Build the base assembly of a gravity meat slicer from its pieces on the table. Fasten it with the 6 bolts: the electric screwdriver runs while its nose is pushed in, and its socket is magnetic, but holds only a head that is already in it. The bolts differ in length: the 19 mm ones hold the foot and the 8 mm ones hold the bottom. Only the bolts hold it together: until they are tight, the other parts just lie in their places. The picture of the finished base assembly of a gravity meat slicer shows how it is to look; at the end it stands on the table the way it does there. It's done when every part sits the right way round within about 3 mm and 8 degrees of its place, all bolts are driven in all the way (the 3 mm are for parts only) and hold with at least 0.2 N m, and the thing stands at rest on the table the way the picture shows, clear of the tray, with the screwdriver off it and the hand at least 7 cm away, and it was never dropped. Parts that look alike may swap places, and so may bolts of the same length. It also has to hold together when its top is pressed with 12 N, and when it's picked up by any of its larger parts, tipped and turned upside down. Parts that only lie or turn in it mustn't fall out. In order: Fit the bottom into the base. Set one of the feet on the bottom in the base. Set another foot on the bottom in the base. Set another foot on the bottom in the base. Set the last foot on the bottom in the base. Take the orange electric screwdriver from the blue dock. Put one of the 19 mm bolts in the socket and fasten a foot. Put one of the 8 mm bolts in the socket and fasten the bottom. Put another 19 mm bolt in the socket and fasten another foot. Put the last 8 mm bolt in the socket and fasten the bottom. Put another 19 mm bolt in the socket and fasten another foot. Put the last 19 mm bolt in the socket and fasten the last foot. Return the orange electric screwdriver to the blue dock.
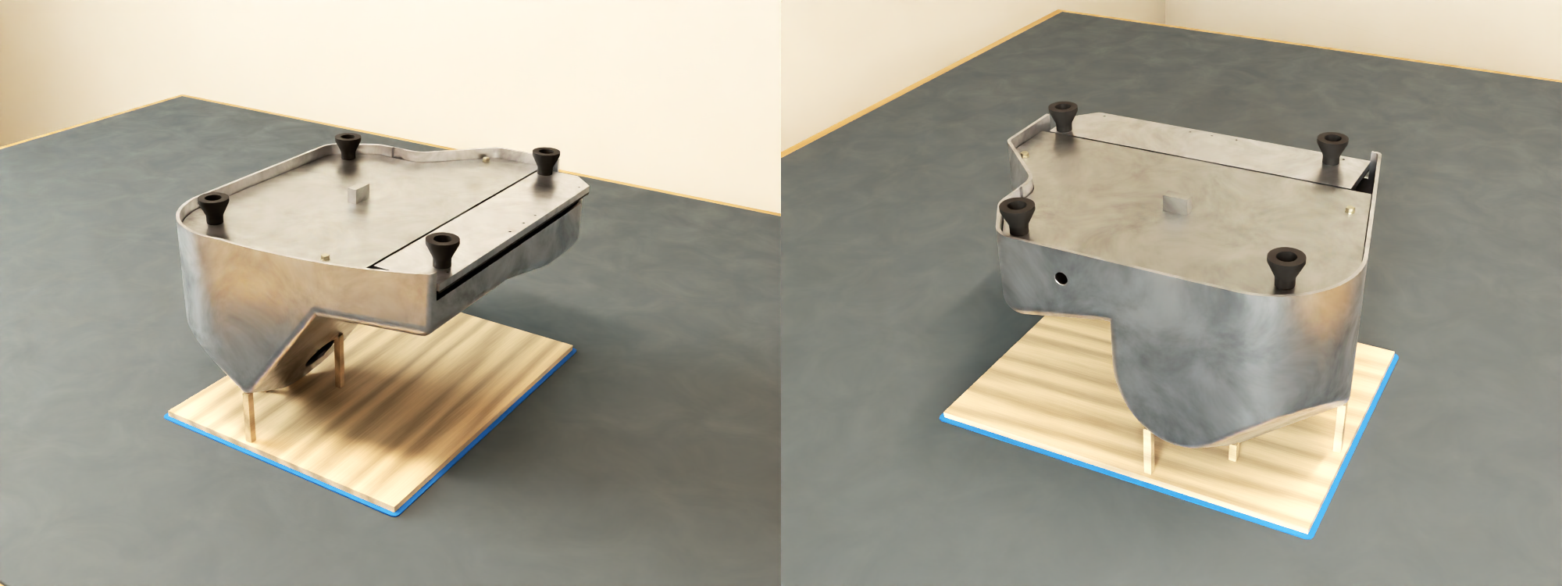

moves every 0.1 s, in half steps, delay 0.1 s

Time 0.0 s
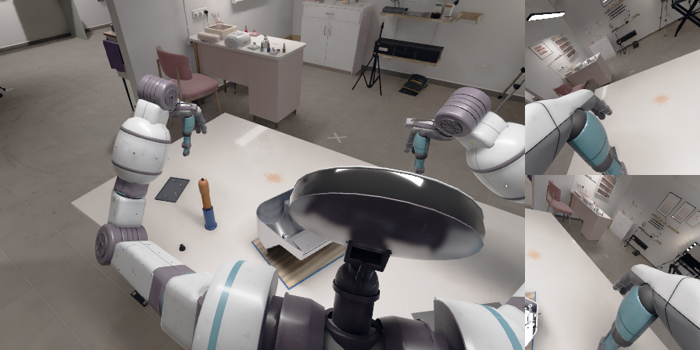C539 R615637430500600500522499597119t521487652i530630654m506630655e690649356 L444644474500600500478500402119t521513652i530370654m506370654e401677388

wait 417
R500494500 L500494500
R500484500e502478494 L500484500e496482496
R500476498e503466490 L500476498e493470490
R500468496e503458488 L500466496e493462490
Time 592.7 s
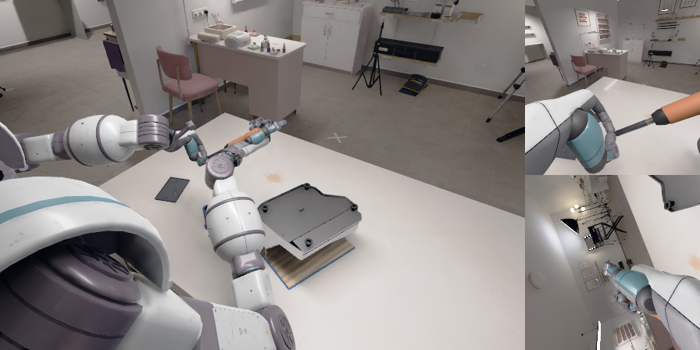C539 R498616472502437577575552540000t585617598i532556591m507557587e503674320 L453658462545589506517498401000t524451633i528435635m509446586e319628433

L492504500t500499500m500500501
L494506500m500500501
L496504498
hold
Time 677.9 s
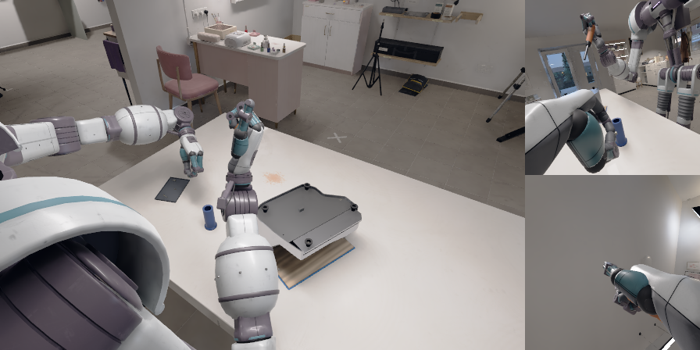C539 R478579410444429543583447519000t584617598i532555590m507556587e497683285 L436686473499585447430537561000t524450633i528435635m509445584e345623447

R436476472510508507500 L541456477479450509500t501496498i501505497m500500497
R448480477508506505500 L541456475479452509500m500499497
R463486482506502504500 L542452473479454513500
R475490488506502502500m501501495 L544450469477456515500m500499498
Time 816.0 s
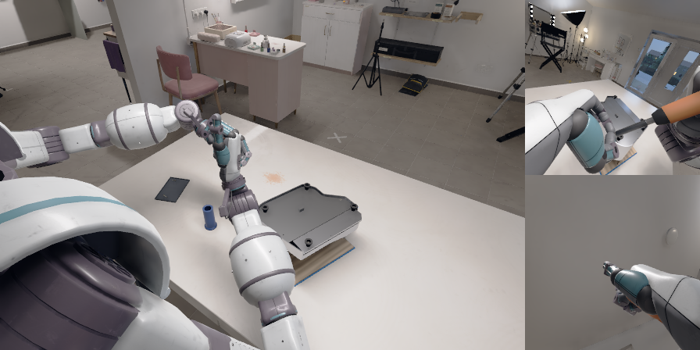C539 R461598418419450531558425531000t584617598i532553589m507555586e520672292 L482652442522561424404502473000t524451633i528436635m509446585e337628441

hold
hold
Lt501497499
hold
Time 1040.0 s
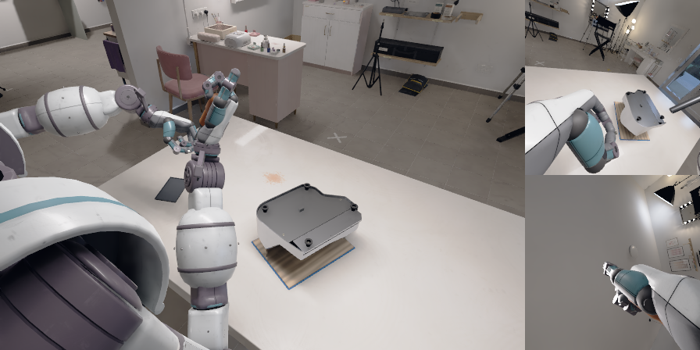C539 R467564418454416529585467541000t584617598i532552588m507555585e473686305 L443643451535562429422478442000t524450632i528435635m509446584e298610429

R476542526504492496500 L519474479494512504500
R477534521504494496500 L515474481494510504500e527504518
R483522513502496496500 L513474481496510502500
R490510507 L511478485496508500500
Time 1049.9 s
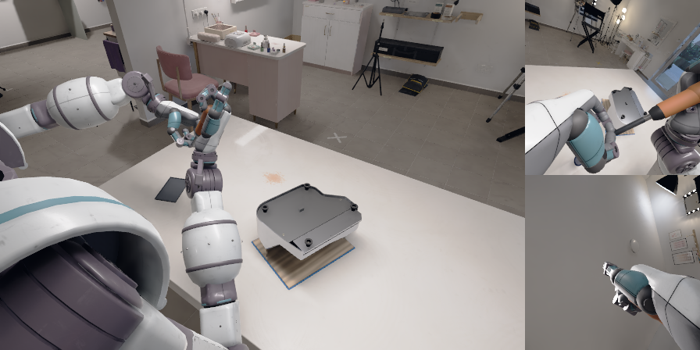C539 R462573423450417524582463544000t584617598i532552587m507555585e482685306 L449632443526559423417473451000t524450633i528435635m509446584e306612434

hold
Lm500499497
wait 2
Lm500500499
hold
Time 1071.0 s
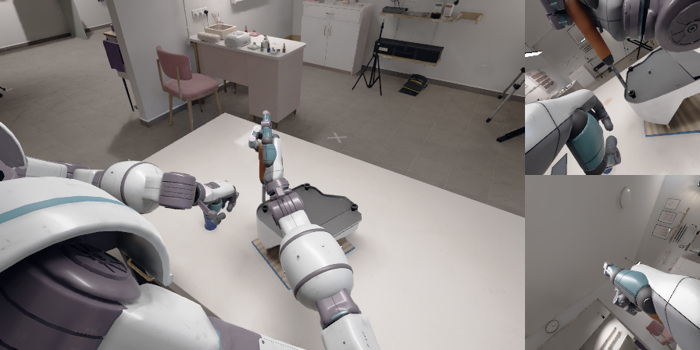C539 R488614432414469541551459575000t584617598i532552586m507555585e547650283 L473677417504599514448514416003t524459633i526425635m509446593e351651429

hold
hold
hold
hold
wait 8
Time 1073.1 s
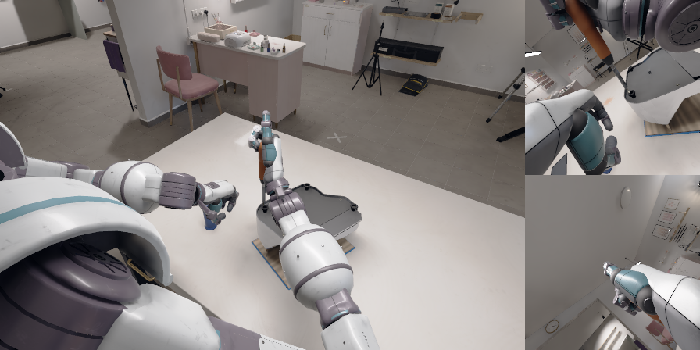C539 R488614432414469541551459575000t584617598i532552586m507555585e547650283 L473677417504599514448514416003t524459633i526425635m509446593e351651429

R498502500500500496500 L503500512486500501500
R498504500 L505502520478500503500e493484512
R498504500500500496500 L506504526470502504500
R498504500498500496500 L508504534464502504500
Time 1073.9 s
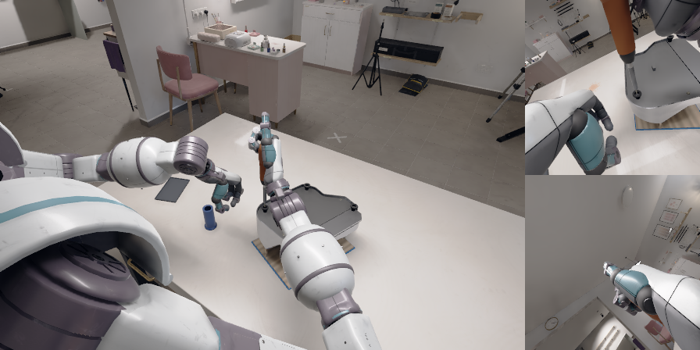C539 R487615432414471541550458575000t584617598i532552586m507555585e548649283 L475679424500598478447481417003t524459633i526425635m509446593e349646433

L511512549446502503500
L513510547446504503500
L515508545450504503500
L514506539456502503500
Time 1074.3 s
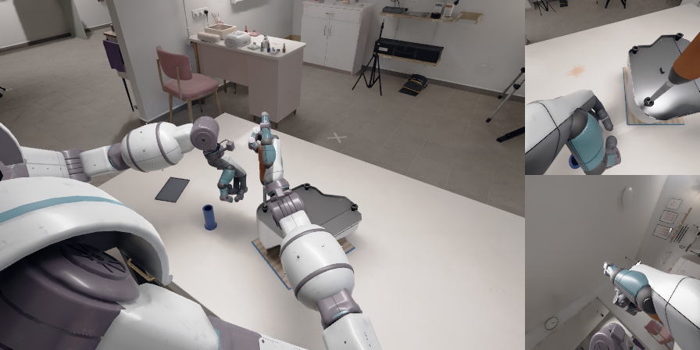C539 R487615432414471541550458575000t584617598i532552586m507555585e548649283 L478680434495578438446445436003t524459633i526425635m509446593e353645434

L514502531462500502500
L511502523470500502500
L509500517478502501500
L507500512486502501500
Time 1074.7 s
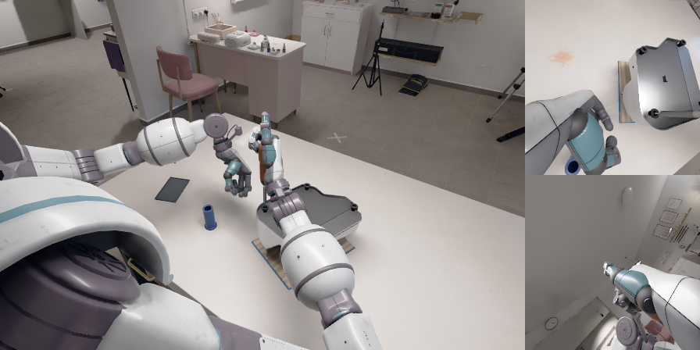C539 R487615432414471541550458575000t584617598i532552586m507555585e548649283 L481680440493557418447428455003t524459633i526425635m509446593e362645435

L504500506492500500500
hold
hold
hold
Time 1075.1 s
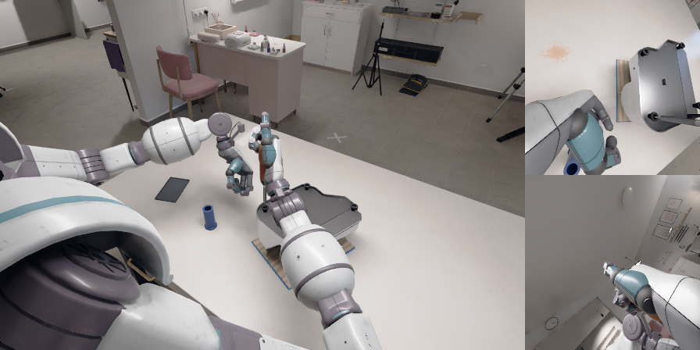C539 R487615432414471541550458575000t584617598i532552586m507555585e548649283 L482680441492550414447425461003t524459633i526425635m509446593e365645435

hold
hold
hold
hold
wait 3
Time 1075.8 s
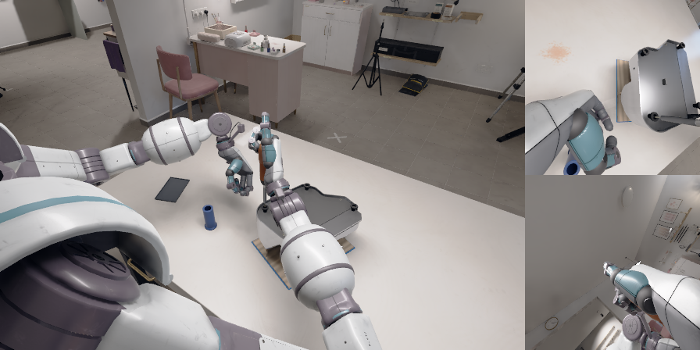C539 R487615432414471541550458575000t584617598i532552586m507555585e548649283 L482680441492550414447425461003t524459633i526425635m509446593e365645435

hold
hold
hold
hold
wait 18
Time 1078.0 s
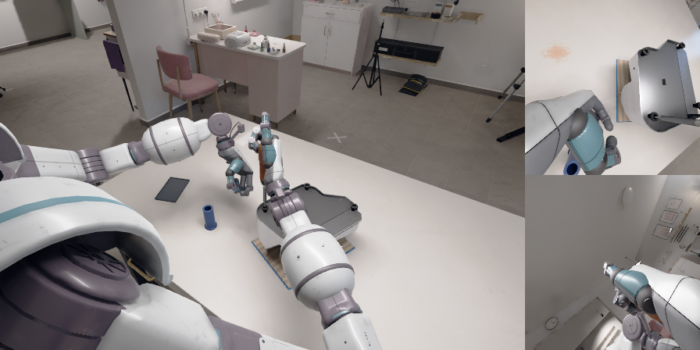C539 R487615432414471541550458575000t584617598i532552586m507555585e548649283 L482680441492550414447425461003t524459633i526425635m509446593e365645435

hold
hold
hold
hold
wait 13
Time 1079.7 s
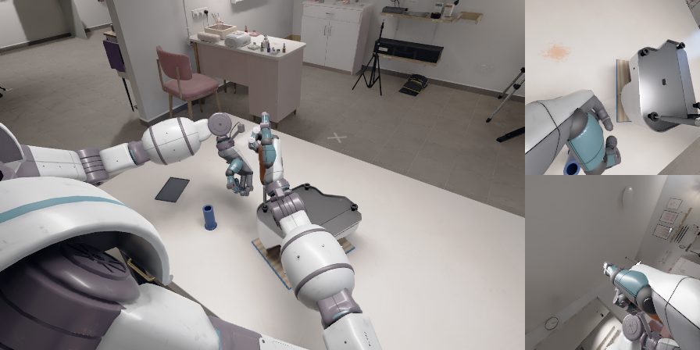C539 R487615432414471541550458575000t584617598i532552586m507555585e548649283 L482680441492550414447425461003t524459633i526425635m509446593e365645435

hold
hold
hold
hold
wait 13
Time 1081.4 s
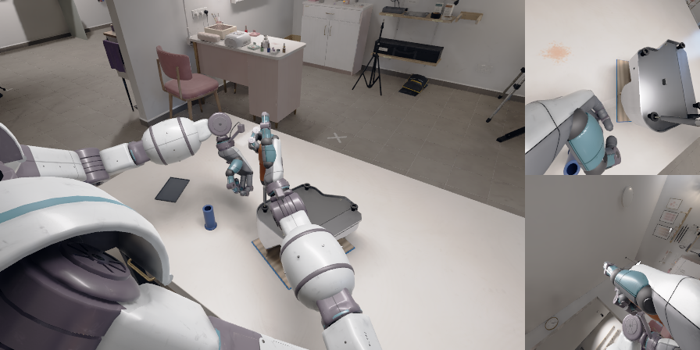C539 R487615432414471541550458575000t584617598i532552586m507555585e548649283 L482680441492550414447425461003t524459633i526425635m509446593e365645435

hold
hold
hold
hold
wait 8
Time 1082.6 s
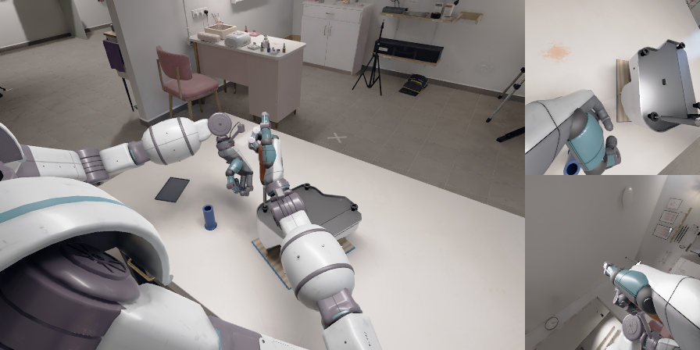C539 R487615432414471541550458575000t584617598i532552586m507555585e548649283 L482680441492550414447425461003t524459633i526425635m509446593e365645435

hold
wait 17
R500504498
R500508500
R500510500
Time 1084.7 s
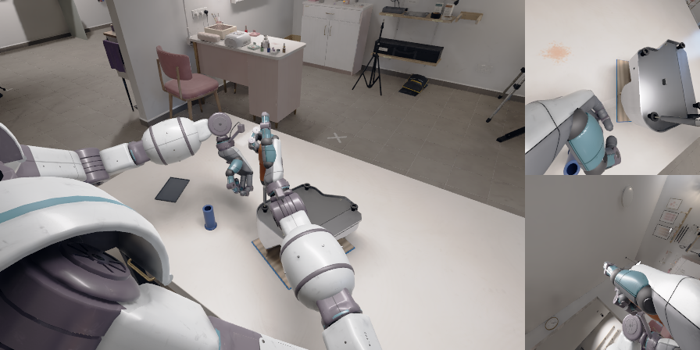C539 R487615432414471541550458575000t584617598i532552586m507555585e548649283 L482680441492550414447425461003t524459633i526425635m509446593e365645435

R498506500
hold
hold
hold
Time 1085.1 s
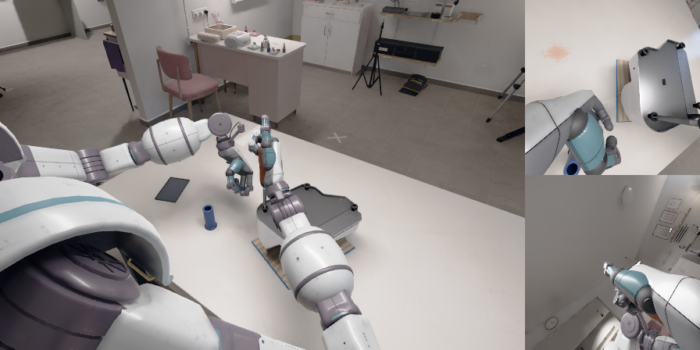C539 R487617432414471541550458575000t584617598i532552586m507555585e547650283 L482680441492550414447425461003t524459633i526425635m509446593e365645435

hold
hold
hold
hold
hold
R500500500
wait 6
Ri500500496
hold
hold
hold
hold
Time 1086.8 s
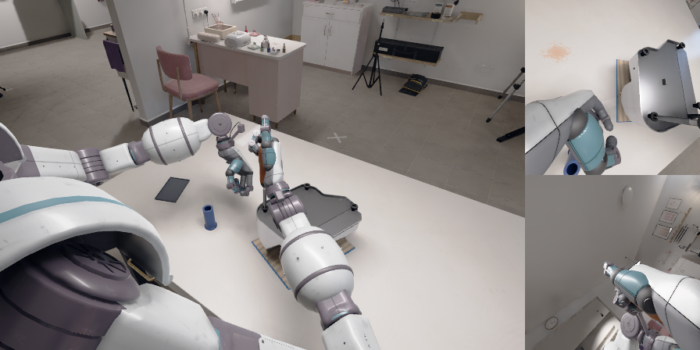C539 R487617432414471541550458575000t584617598i532552586m507555585e547649283 L482680441492550414447425461003t524459633i526425635m509446593e365645435

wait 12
R500500500
hold
R500500500
R500500498
R500502498
hold
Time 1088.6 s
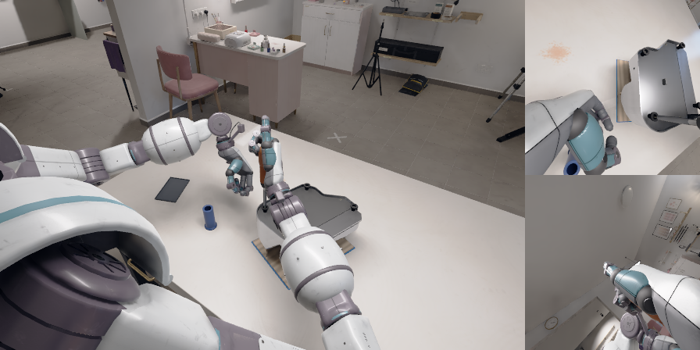C539 R487618432414471541550458575000t584617598i532552586m507555585e547649282 L482680441492550414447425461003t524459633i526425635m509446593e365645435

R500500500
hold
R500502500
hold
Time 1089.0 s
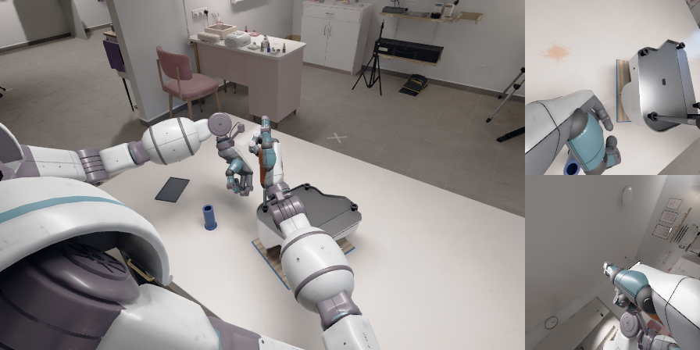C539 R487618432414471541550457575000t584617598i532552586m507555585e547649282 L482680441492550414447425461003t524459633i526425635m509446593e365645435

hold
hold
hold
hold
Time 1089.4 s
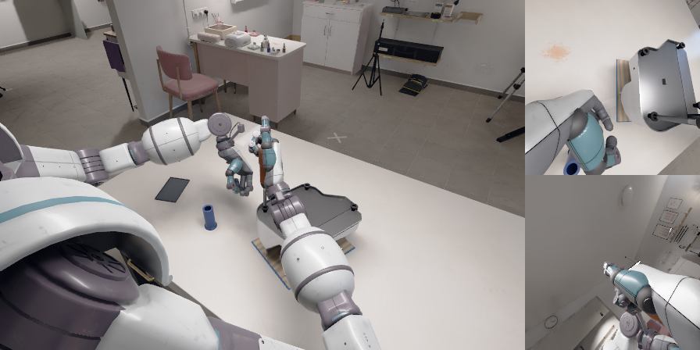C539 R487618432413472541550457575000t584617598i532552586m507555585e547649282 L482680441492550414447425461003t524459633i526425635m509446593e365645435

hold
hold
hold
hold
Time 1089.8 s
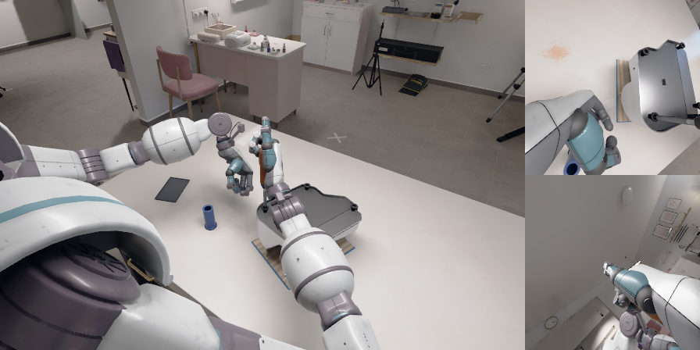C539 R487618432414471541550458575000t584617598i532552586m507555585e547649282 L482680441492550414447425461003t524459633i526425635m509446593e365645435

hold
hold
hold
hold
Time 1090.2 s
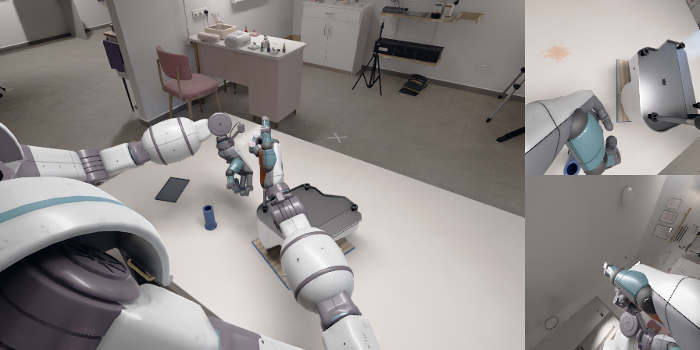C539 R487618432414471541550458575000t584617598i532552586m507555585e547650282 L482680441492550414447425461003t524459633i526425635m509446593e365645435

hold
hold
hold
hold
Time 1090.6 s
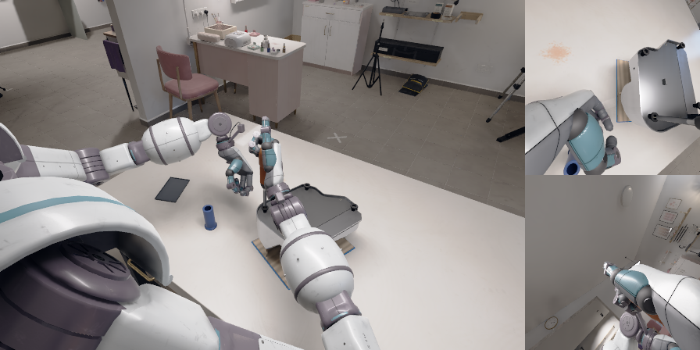C539 R487618432414471541550458575000t584617598i532552586m507555585e547650282 L482680441492550414447425461003t524459633i526425635m509446593e365645435

hold
hold
hold
hold
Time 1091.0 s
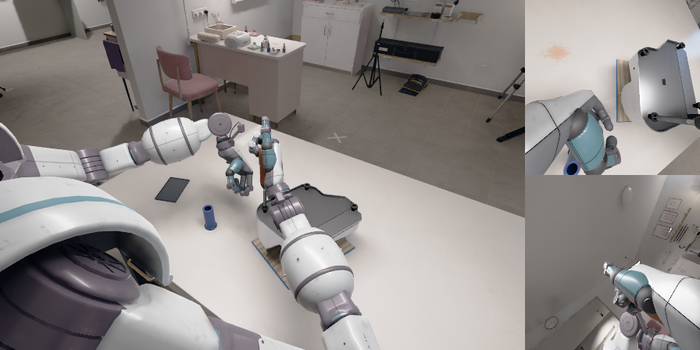C539 R487618432414471541550458575000t584617598i532552586m507555585e547650282 L482680441492550414447425461003t524459633i526425635m509446593e365645435

hold
hold
hold
hold
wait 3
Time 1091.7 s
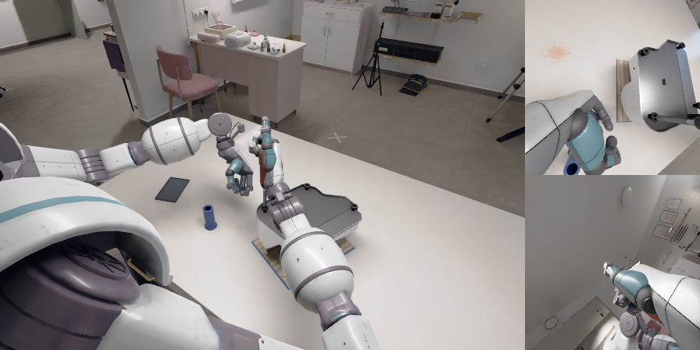C539 R487618432414471541550458575000t584617598i532552586m507555585e547650282 L482680441492550414447425461003t524459633i526425635m509446593e365645435

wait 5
R500496498
R500492496
hold
hold
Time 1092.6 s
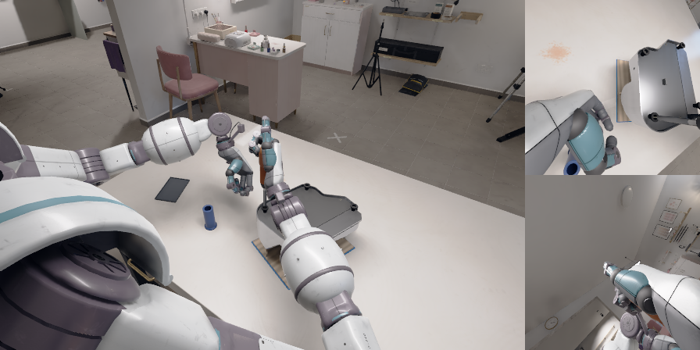C539 R487618431414471541550458575000t584617598i532552586m507555585e547649282 L482680441492550414447425461003t524459633i526425635m509446593e365645435

R500498500
hold
hold
hold
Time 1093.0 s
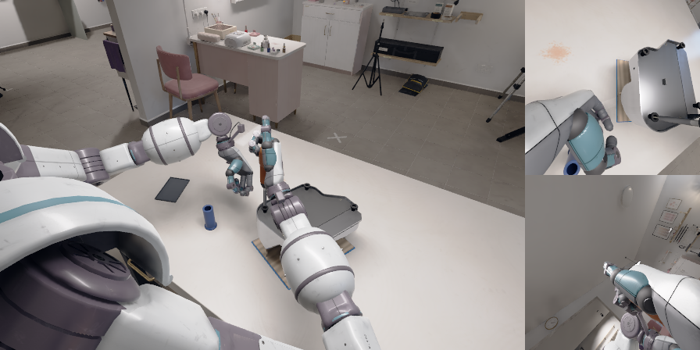C539 R488617431414471541550458575000t584617598i532552586m507555585e547649282 L482680441492550414447425461003t524459633i526425635m509446593e365645435

R500500500
hold
hold
hold
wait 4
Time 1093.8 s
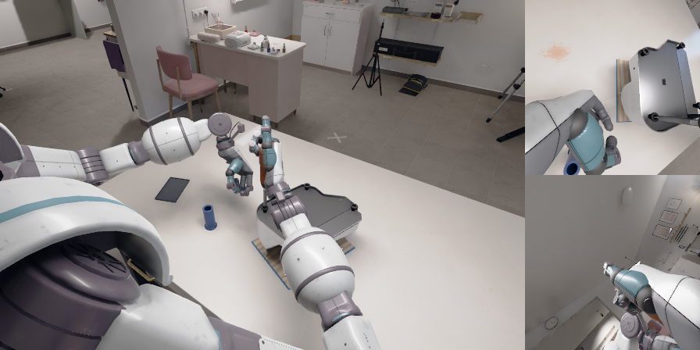C539 R488617431414471541550458575000t584617598i532552586m507555585e547649282 L482680441492550414447425461003t524459633i526425635m509446593e365645435

hold
hold
hold
hold
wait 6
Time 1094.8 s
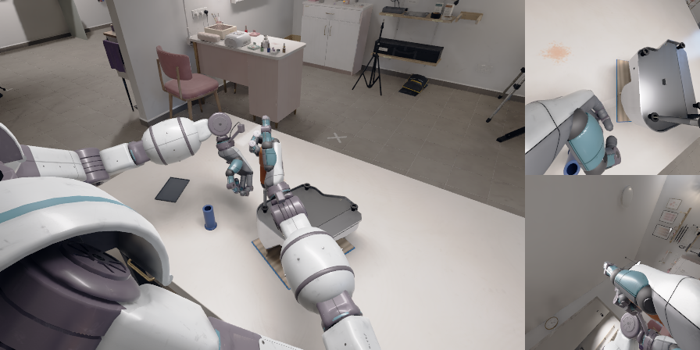C539 R488617431414471541550458575000t584617598i532552586m507555585e547649282 L482680441492550414447425461003t524459633i526425635m509446593e365645435

hold
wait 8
R500500500
R498502500
R498502498
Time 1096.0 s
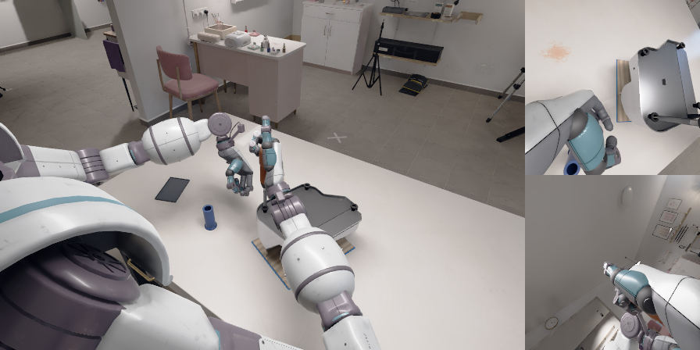C539 R488618431414471541550458575000t584617598i532552586m507555585e547649282 L482680441492550414447425461003t524459633i526425635m509446593e365645435

hold
R502500500
hold
R500502502
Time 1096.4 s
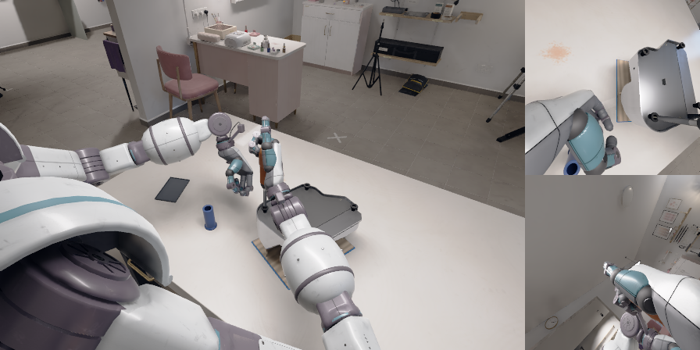C539 R488618431414471541550457575000t584617598i532552586m507555585e547649282 L482680441492550414447425461003t524459633i526425635m509446593e365645435

hold
hold
hold
R500502500
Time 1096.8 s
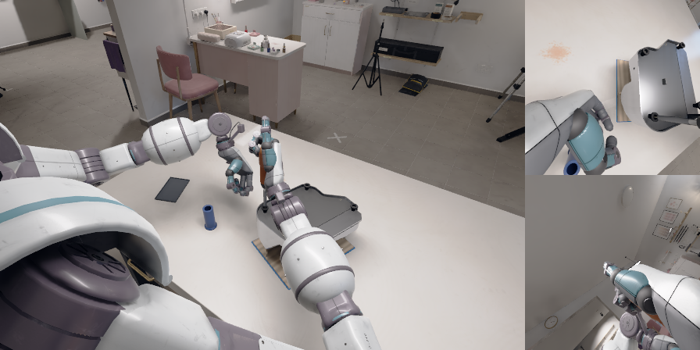C539 R487618431414472541550457575000t584617598i532552586m507555585e548649282 L482680441492550414447425461003t524459633i526425635m509446593e365645435

hold
hold
hold
hold
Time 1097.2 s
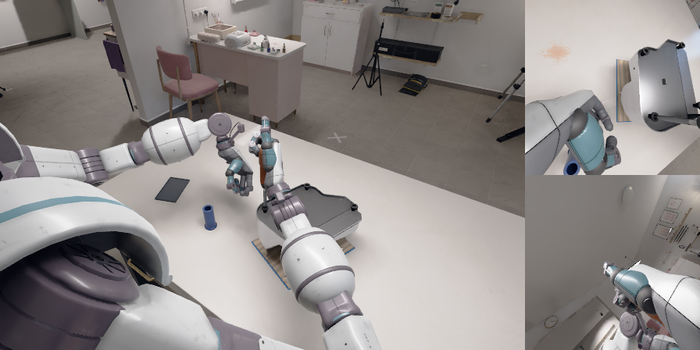C539 R487618431413472541550457575000t584617598i532552586m507555585e548649282 L482680441492550414447425461003t524459633i526425635m509446593e365645435

hold
hold
hold
hold
